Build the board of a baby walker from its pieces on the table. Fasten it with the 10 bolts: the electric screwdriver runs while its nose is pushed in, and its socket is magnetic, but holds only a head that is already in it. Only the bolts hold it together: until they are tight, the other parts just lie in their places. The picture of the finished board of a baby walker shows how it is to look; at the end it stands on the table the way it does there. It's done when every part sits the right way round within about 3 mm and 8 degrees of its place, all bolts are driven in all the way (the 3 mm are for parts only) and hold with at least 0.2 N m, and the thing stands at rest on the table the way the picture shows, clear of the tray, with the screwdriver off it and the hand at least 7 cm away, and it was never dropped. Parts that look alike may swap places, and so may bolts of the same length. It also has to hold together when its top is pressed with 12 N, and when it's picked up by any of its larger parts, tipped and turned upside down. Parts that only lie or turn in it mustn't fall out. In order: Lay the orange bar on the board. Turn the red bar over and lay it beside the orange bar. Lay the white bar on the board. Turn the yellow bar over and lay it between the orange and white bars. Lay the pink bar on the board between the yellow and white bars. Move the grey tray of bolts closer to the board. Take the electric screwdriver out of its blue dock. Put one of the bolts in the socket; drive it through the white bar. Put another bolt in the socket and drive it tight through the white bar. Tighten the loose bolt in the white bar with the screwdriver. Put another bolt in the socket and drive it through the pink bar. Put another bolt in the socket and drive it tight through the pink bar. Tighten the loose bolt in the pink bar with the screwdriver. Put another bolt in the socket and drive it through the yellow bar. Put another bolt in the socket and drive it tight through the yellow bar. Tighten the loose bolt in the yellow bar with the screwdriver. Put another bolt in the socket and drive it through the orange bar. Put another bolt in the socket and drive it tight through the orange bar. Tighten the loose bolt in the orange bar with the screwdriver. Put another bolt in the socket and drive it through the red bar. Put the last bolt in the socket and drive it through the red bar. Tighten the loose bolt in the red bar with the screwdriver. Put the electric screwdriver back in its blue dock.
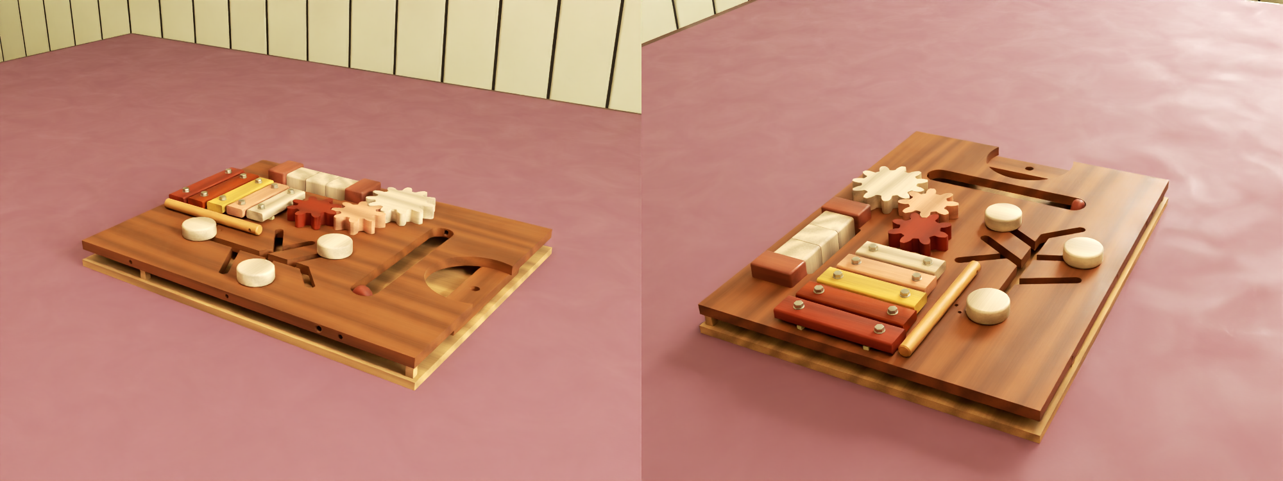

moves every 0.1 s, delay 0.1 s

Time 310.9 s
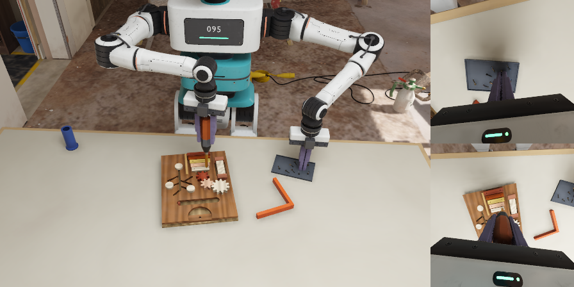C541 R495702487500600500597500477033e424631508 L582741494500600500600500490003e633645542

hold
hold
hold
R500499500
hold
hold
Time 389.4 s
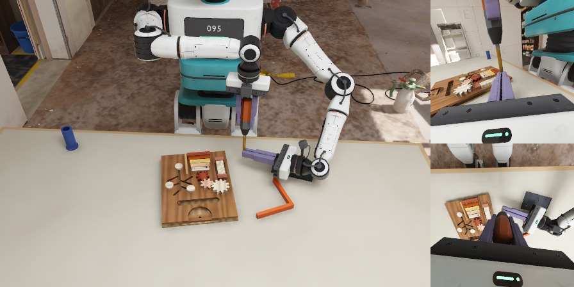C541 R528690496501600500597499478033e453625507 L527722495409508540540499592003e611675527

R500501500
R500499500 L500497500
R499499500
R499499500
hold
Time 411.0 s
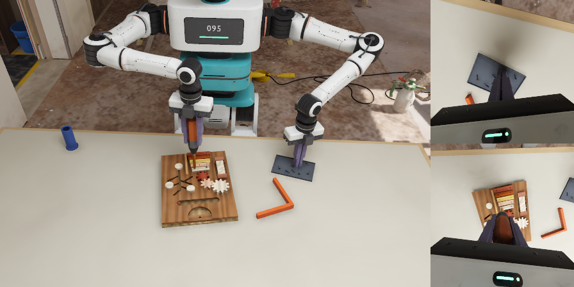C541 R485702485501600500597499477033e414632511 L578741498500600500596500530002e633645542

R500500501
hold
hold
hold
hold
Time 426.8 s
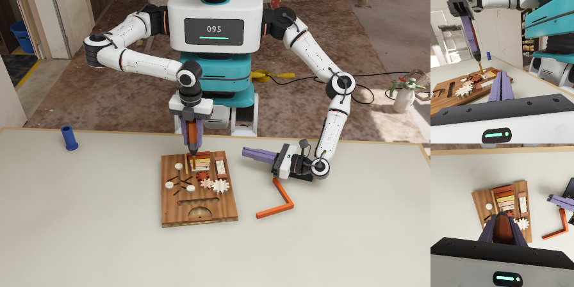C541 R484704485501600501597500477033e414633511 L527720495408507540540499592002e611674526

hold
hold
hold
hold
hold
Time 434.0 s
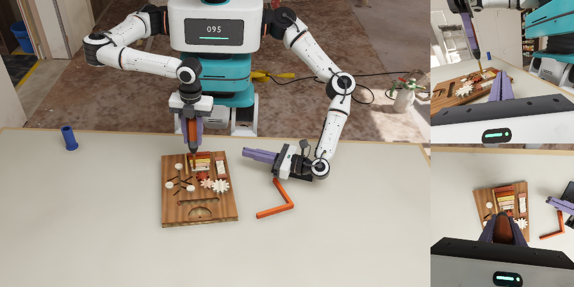C541 R484702485501600500598499482033e414631511 L527720494408507540540499592002e611674526

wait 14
R501498500
R503497500500501500500
R507495501
R515496503500502500500
R522498504500503500500
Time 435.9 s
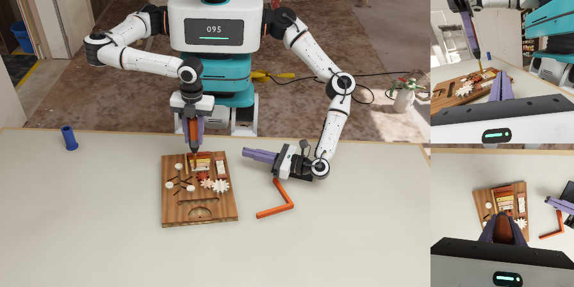C541 R487701486501600500598499481033e417631510 L527720494408507540540499592002e611674526

R522500503500503500500
R518501502
R509503501
R503503500
R500503500
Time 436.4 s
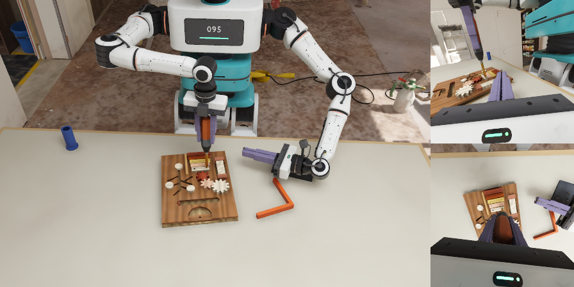C541 R495702487500600500597500478033e423632508 L527720494408507540540499592002e611674526

R500504500
R499505500
R499505500
R500505500
R500505499
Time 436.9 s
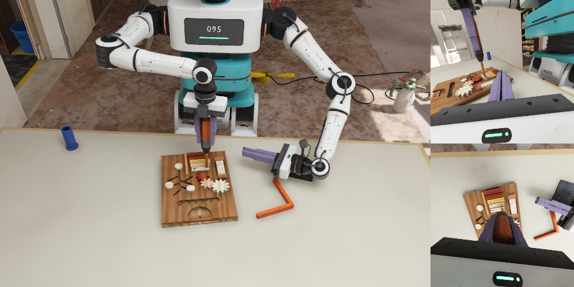C541 R495703487500600500597500478033e423632508 L527720495408507540540499592002e611674526

hold
hold
hold
hold
hold
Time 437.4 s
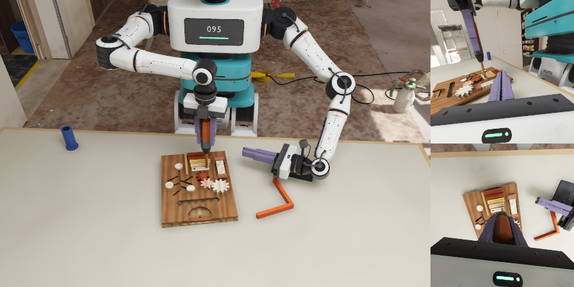C541 R495704487500600500598500478033e424632508 L527720495408507540540499592002e611674526

R500504500
hold
hold
hold
hold
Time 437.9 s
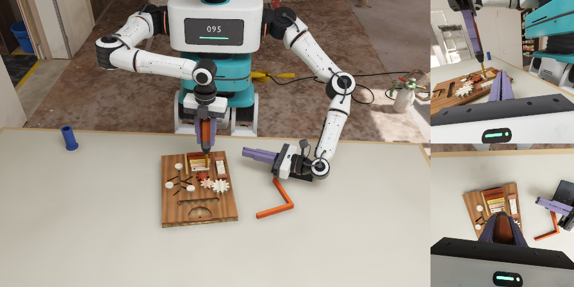C541 R495704487500600500597500478033e423632508 L527720495408507540540499592002e611674526

R500504499
hold
hold
hold
hold
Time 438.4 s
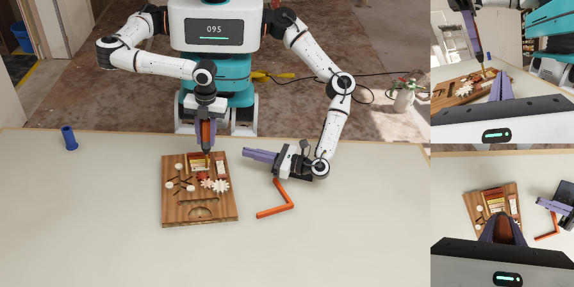C541 R495704487500600500598500478033e424633508 L527720495408507540540499592002e611674526

hold
hold
hold
hold
hold
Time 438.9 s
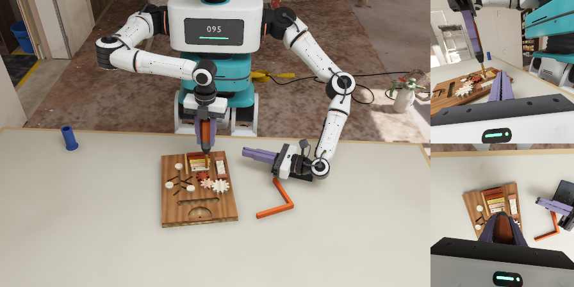C541 R495704487500600500598500478033e424633508 L527720495408507540540499592002e611674526

hold
hold
hold
hold
hold
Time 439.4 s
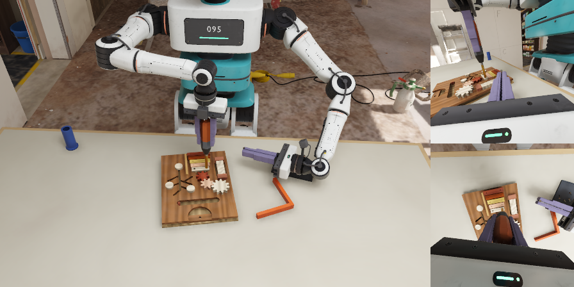C541 R495704487500600500598500478033e423633508 L527720495408507540540499592002e611674526

hold
hold
hold
hold
hold
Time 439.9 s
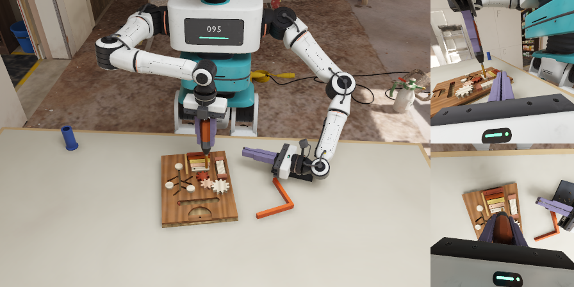C541 R495704487500600500598500478033e423633508 L527720495408507540540499592002e611674526

hold
hold
hold
hold
hold
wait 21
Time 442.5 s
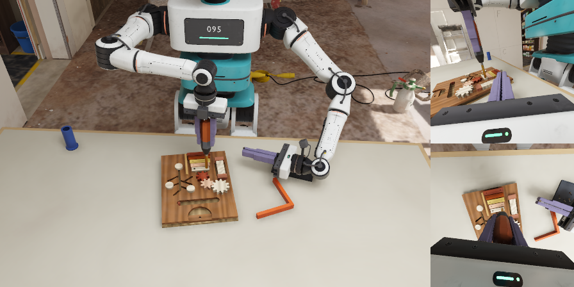C541 R495704487500600500598500478033e423633508 L527720495408507540540499592002e611674526

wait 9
R500502499
R499501499
R499500499
R499499499
R500498500499499500500
R500499500499498500500
R500497499500497500500
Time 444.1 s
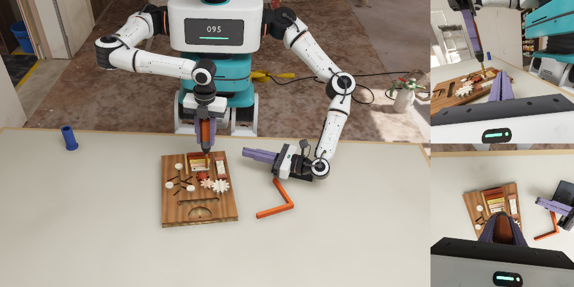C541 R495704487501600500598499479033e423632508 L527720494408507540540499592002e611674526

R499495499500497500500
R500494500
R500493500
hold
hold
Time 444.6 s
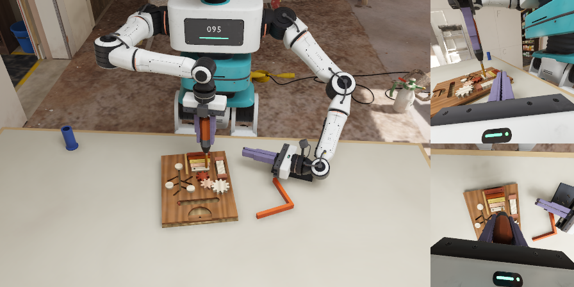C541 R495702487501600500598499482033e423631508 L527720494408507540540499592002e611673526

hold
hold
hold
hold
hold
hold
hold
hold
hold
hold
R500498500
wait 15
R500497500
R501494500
R503488500
R507482502
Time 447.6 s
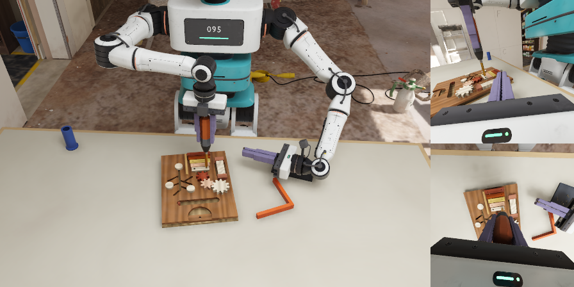C541 R495700487501600500598499482033e423630508 L527720494408507540540499592002e611674526

R514477504500501500500
R523475505
R533477507500501500500
R539479509500502500500
R541480510500502500500
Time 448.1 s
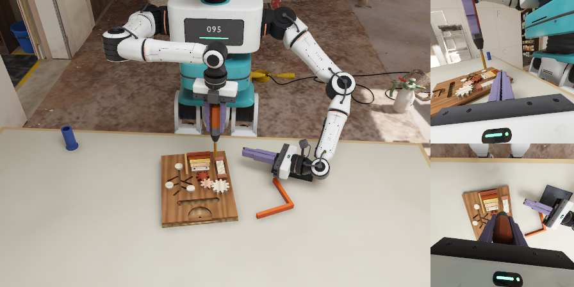C541 R507689489500600500598500480033e437624506 L527720494408507540540499592002e611674526

R539482509
R534487508499501500500
R527493506499501499500
R518497504500501499500
R510499502
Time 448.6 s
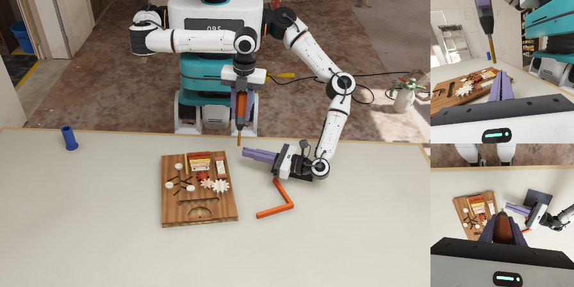C541 R526682493500600500598500478033e453621508 L527720494408507540540499592002e611674526

R504499501
hold
hold
hold
hold
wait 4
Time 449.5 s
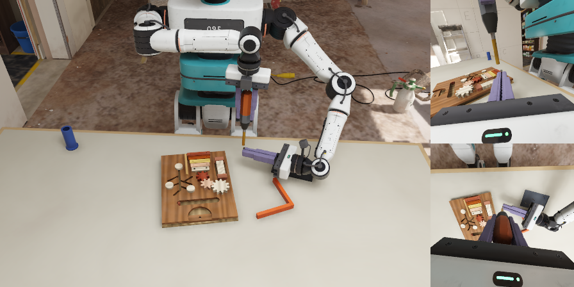C541 R527682494501600500597499477033e454621508 L527720494408507540540499592002e611674526

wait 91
R500501501
R501504502
R501506503
R502507503
R501507502
R500505501 L500499500
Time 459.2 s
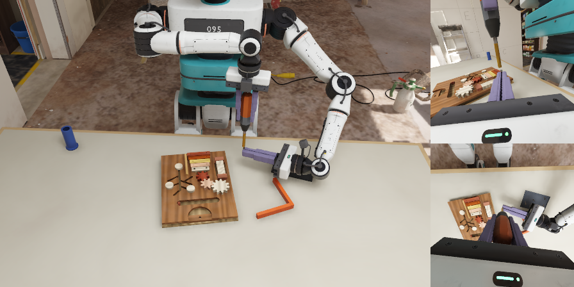C541 R528686495501600500597499477033e454623507 L527720494408507540540499592002e611674526

R500504500
R500504500
R500506500
R500506500
R500505500
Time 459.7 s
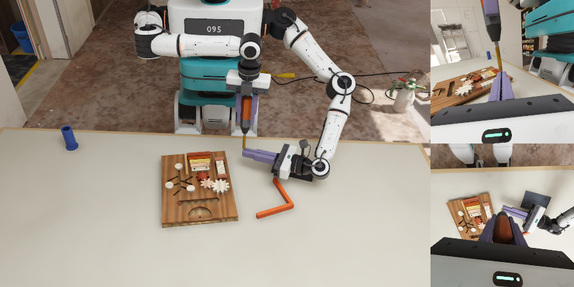C541 R528688495501600500597499477033e454624507 L527721494408508539540499592003e611673526

R500505500
R499505500
hold
R499502500
R500501499
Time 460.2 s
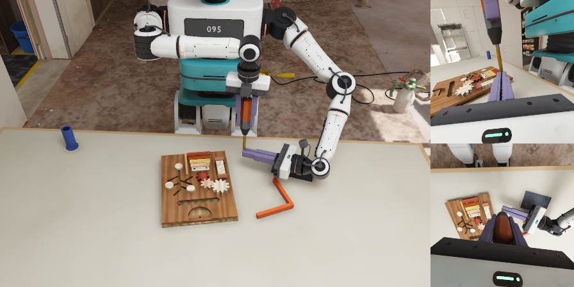C541 R528689495501600500597499478033e454625507 L527721494409508540540499592003e611673526

R500500499
R500499499
R500499500
R500499500
hold
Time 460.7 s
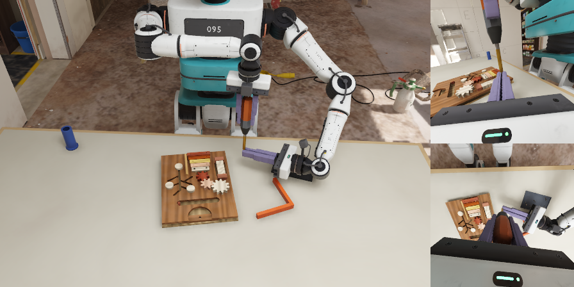C541 R528688495501600500597500477033e454624507 L527720494408508540540499592003e611673526

hold
hold
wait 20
L500500501500500501508
hold
hold
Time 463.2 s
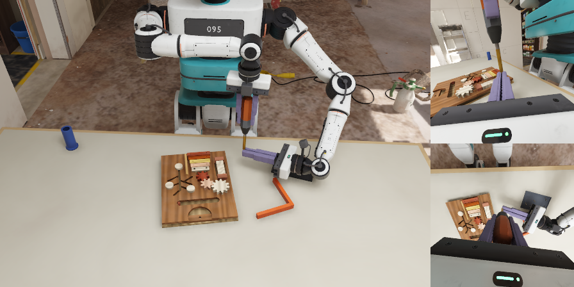C541 R528688494500600500597500477033e454624507 L527720495408507540540499592010e611674526

hold
hold
L503499499
L506499498500500499500
R496499500 L511500496499500497500
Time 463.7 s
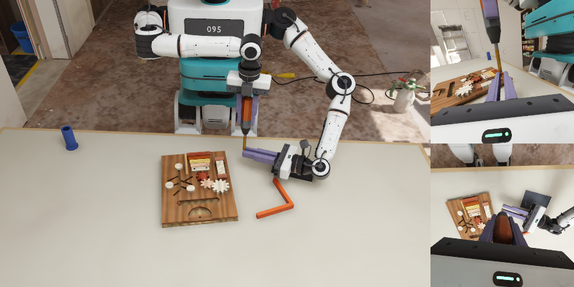C541 R529688495501600499597498477033e454624507 L528720494409508540540499592010e611673526

R490499499 L515501495498499494497
R480499499 L518504496496496488500
R473500499 L520507498494494483500
R465502497e466498499 L522509498493492478508
R459505494 L522509496493489474500
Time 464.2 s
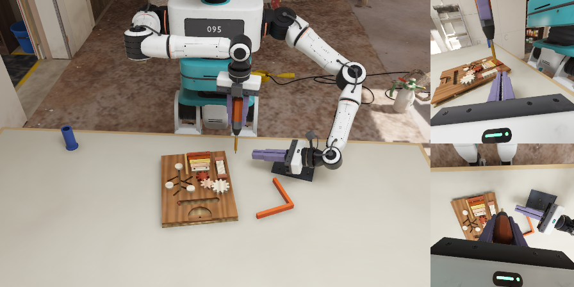C541 R517689494501600500597499477033e442624506 L538723492411534530531498595004e623663532

R457507493 L524510496494485472500
R459509494 L526509496495482472500
R467510496 L527508497497479473500
R475511499 L527506497500476473500
R485508500 L526504498503474475500
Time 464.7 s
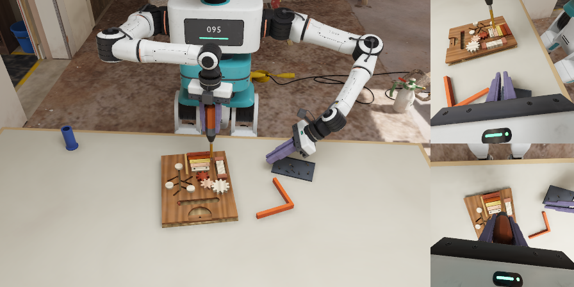C541 R497695491501600500597499477033e424628508 L552728490436577498494498600008e635646548

R492504499 L526504498504473478500
R496502499 L527505499506471479500
L527504498509468480500
L527504498510464482500e495496485
R501499500 L528505500512462484500
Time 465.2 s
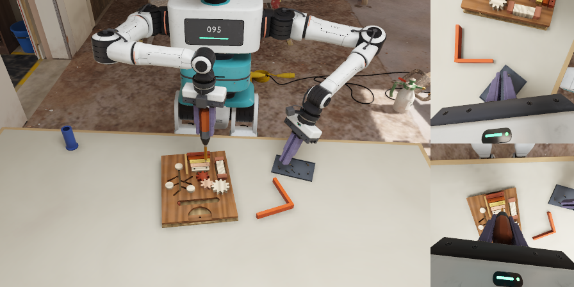C541 R494697491501600500597499477033e422628509 L566730489476596484440498580008e636643549

L527506501513461487500
L522508501512461491500
L517510503510464494500
L513512503508471496500
L509511503505479497500
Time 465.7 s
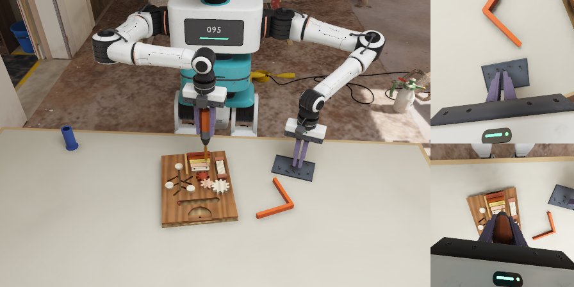C541 R495697491501600500597499477033e422628509 L578735489498600497403499524008e632644540

L504508502503489499500
L501505501501495500500
hold
L500501500
hold
